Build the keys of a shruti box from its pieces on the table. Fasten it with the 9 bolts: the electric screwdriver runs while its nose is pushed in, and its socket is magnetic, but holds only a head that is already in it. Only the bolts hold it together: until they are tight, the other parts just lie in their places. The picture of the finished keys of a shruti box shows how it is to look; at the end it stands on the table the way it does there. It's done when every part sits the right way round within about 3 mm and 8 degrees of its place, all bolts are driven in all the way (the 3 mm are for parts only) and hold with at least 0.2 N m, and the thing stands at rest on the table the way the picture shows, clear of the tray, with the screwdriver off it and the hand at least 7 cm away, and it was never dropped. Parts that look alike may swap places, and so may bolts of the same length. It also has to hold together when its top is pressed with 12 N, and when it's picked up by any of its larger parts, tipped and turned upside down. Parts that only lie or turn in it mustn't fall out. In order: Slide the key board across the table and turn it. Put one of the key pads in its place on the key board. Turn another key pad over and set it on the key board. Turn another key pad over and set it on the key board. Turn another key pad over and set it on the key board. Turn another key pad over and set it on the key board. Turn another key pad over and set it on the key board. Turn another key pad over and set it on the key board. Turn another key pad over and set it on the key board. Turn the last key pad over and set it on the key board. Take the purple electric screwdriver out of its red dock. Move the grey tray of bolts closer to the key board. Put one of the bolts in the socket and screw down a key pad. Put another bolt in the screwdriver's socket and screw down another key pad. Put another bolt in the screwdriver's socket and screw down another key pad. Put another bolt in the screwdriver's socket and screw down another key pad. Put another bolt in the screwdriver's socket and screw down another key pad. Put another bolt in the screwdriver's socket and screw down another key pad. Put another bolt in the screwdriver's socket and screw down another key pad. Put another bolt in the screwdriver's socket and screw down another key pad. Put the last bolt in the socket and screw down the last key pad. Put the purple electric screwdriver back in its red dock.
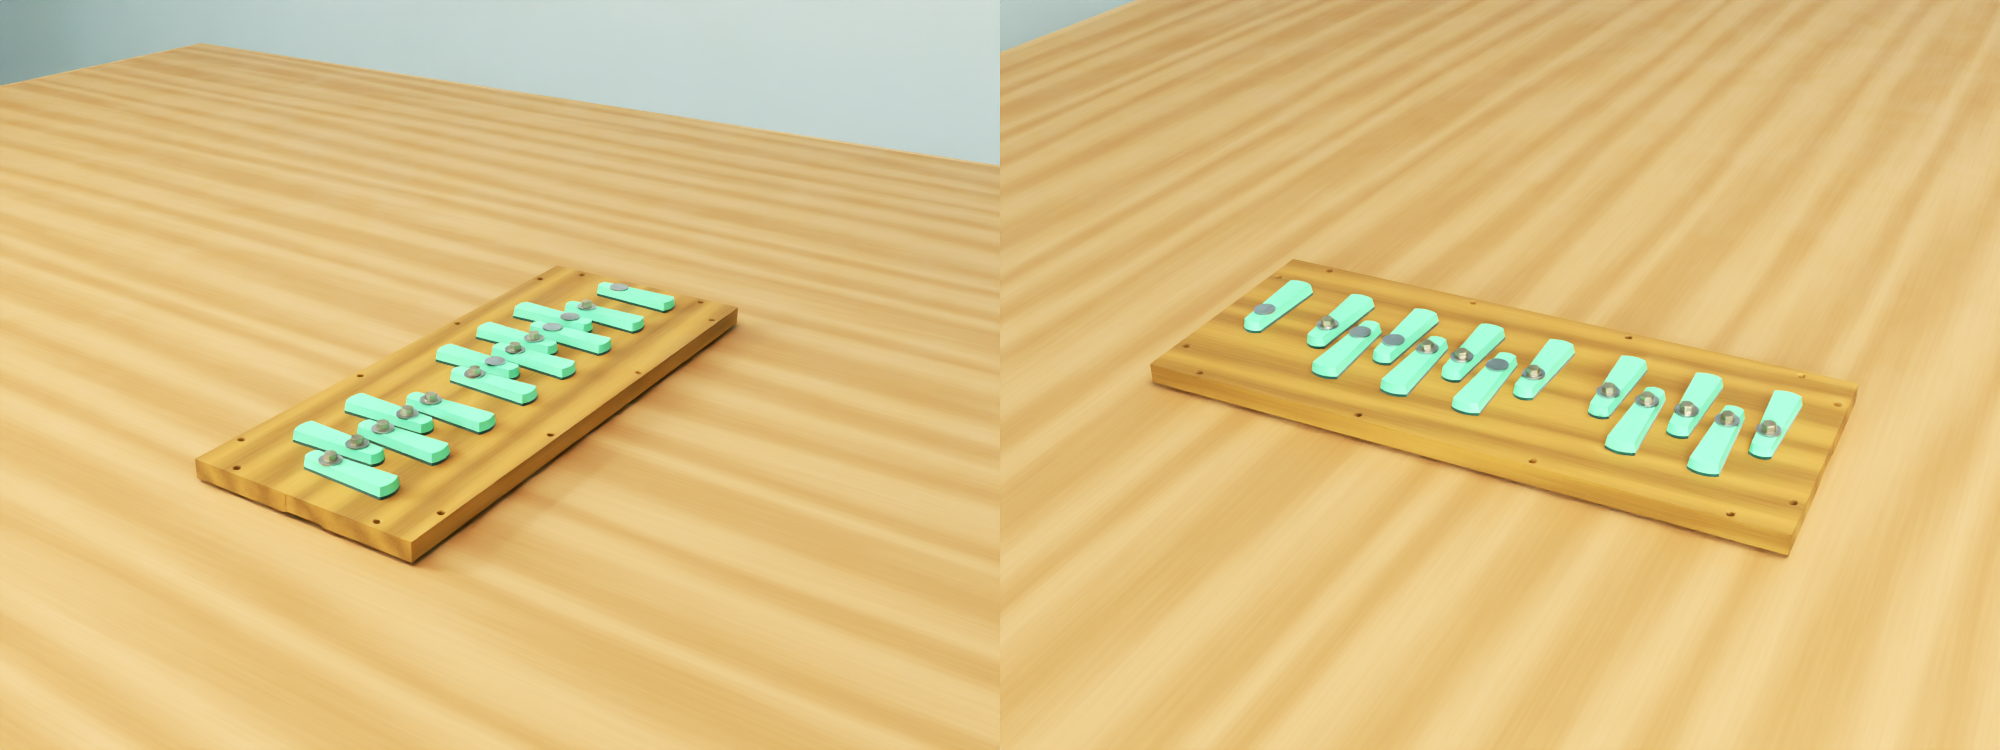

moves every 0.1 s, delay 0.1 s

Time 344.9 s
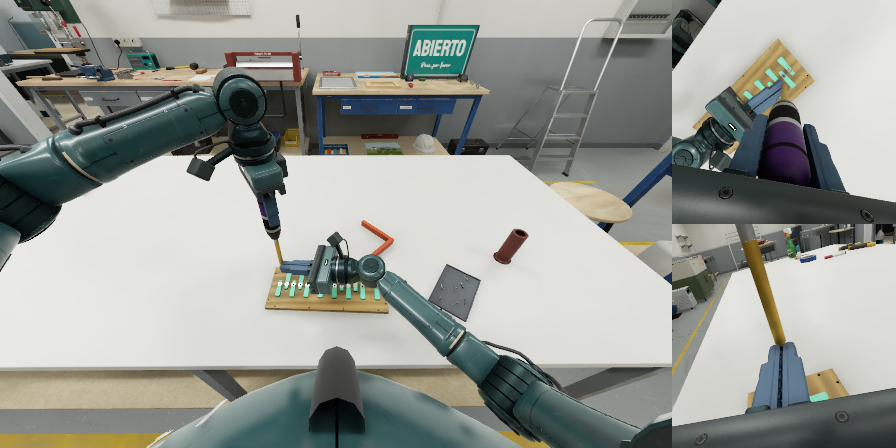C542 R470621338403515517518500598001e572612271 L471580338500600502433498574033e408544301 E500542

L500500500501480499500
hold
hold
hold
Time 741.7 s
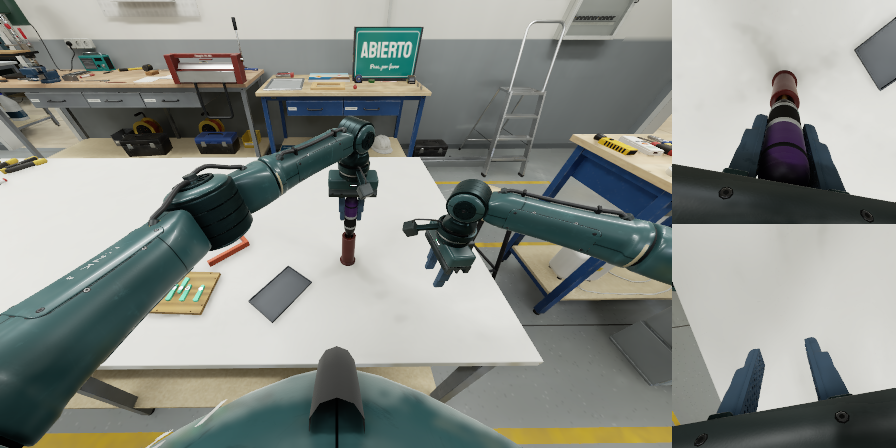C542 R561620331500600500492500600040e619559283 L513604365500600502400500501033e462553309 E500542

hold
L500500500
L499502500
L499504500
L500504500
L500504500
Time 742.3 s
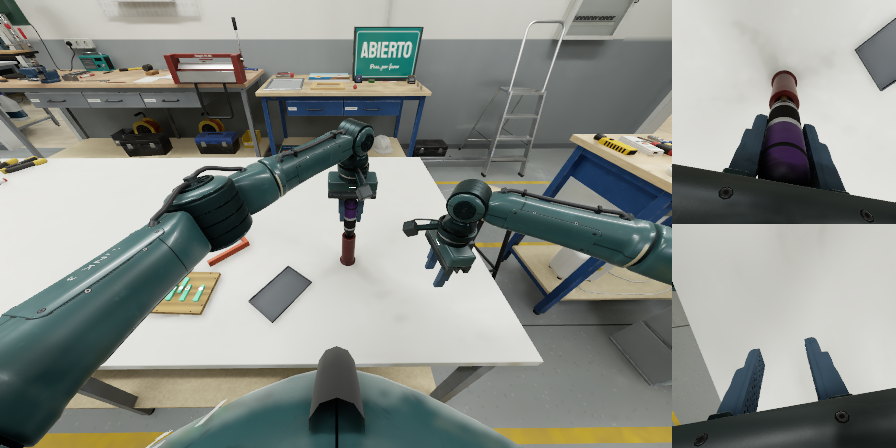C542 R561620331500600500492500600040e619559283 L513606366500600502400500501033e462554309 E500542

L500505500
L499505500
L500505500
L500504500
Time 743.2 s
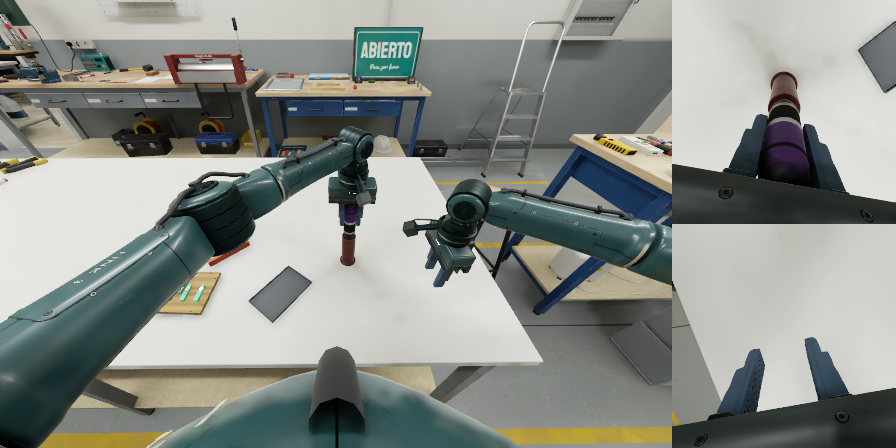C542 R561620331500600500492500600040e619559283 L513609366499600502400499501033e462556309 E500542

hold
hold
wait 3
L500500500500500500528
hold
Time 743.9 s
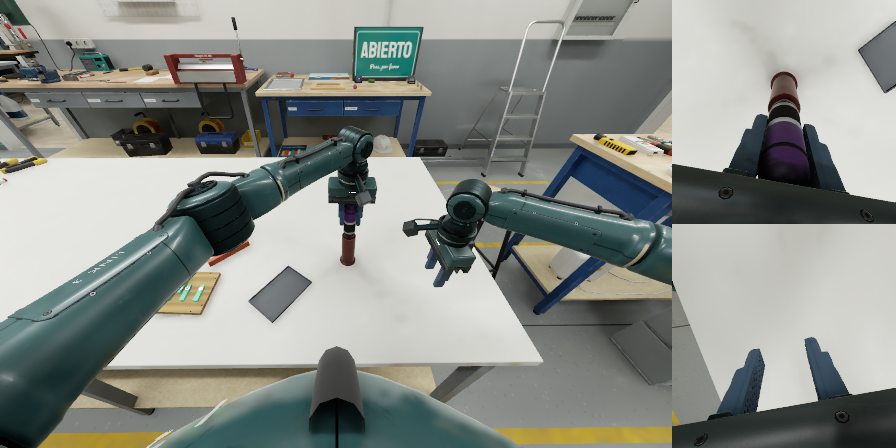C542 R561620331500600500492500600040e619559283 L513609366500600502400500501034e462556309 E500542

hold
hold
hold
hold
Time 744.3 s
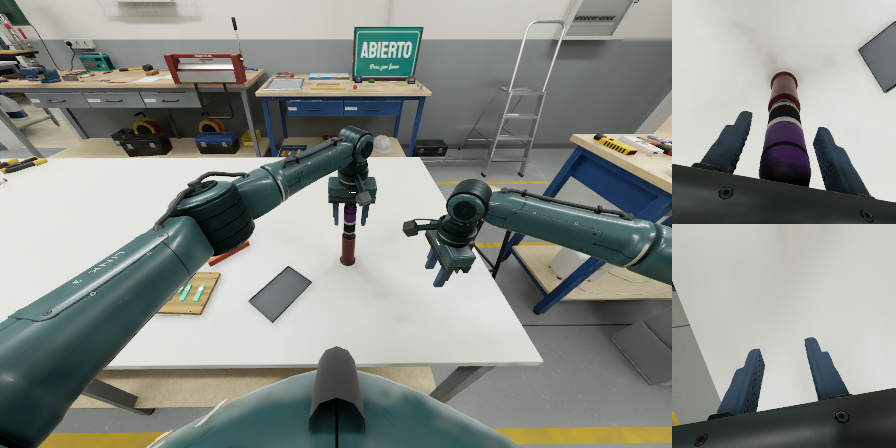C542 R561620331500600500492500600040e619559283 L513609366500600502400500501061e462556309 E500542

hold
L500494500
L500486500
L500473501
L501463501
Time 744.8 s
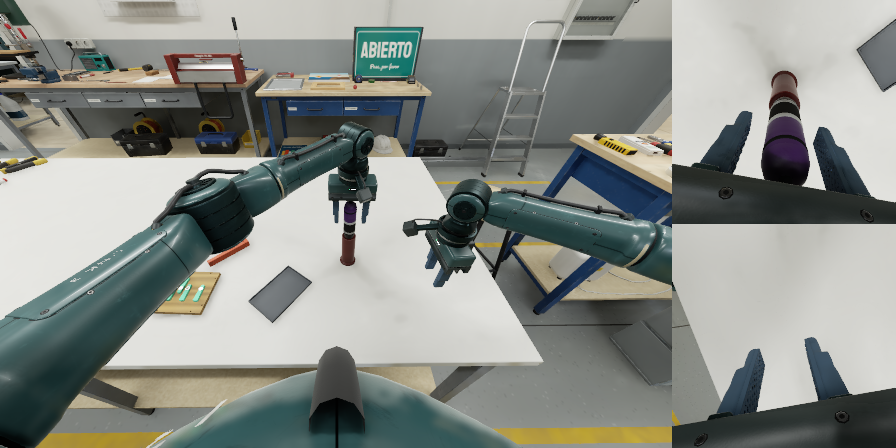C542 R561620331500600500492500600040e619559283 L513605366500600502400500501061e462553309 E500542

L501457502
L500457502
L500467501
L500480500
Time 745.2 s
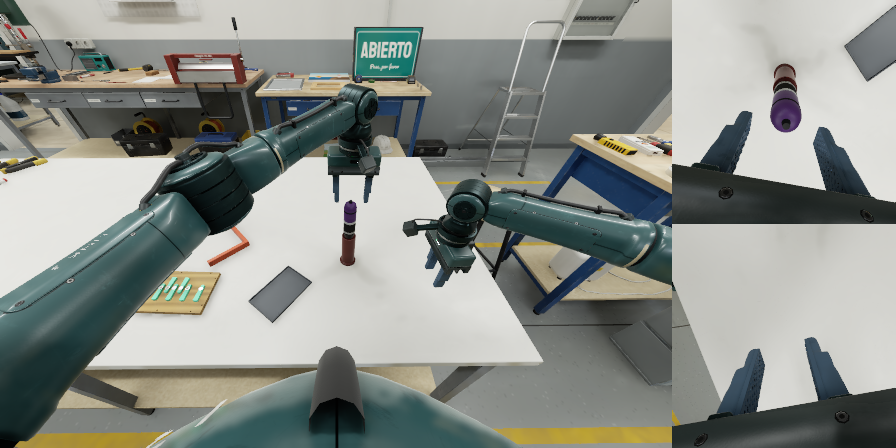C542 R561620331500600500492500600040e619559283 L513586367500600503400500501061e465543309 E500542

L499490500
L500497500
hold
hold
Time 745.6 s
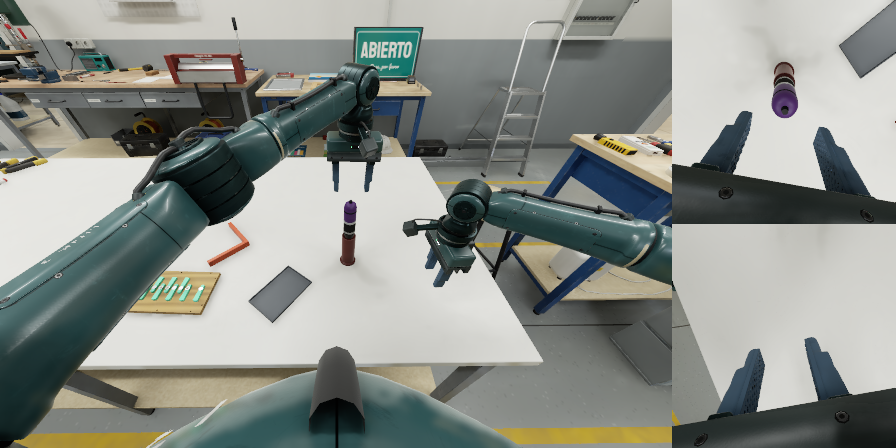C542 R561620331500600500492500600040e619559283 L513583366500600502400500501061e465542309 E500542

hold
hold
hold
hold
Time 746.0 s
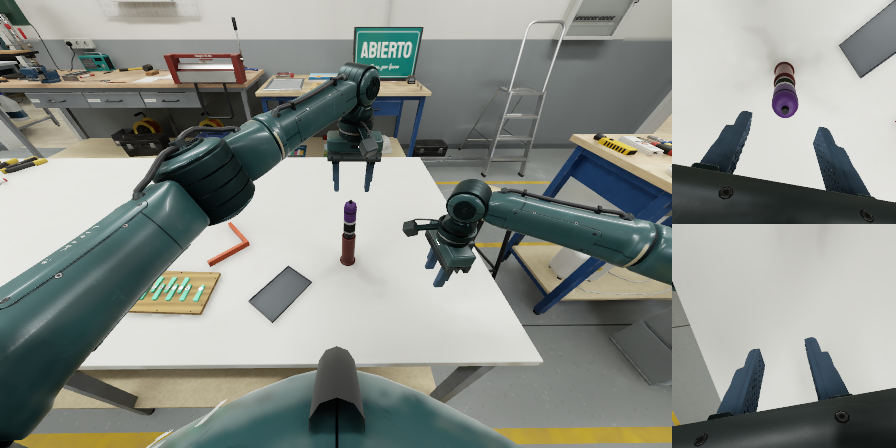C542 R561620331500600500492500600040e619559283 L513583367500600502400499501061e465542309 E500542

hold
hold
hold
hold
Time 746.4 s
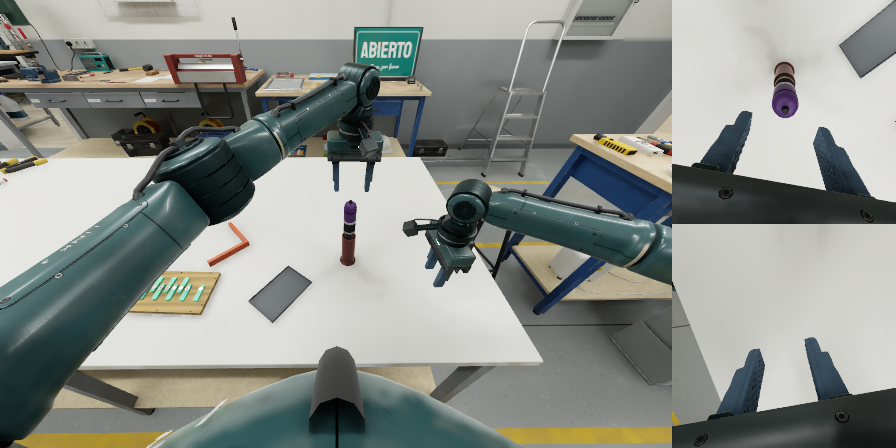C542 R561620331500600500492500600040e619559283 L513583367500600502400499501061e465542309 E500542

done
